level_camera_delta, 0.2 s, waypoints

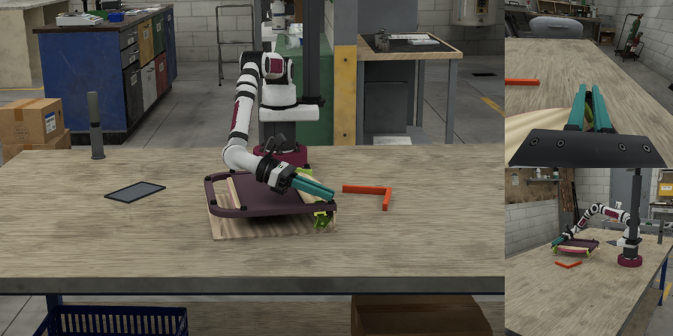R 161 544 1537, 89 30 -34, -36 0 -93, 12. Camera 635, -1 29 96, 100 3 0

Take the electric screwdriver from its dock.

R500500500500500500510
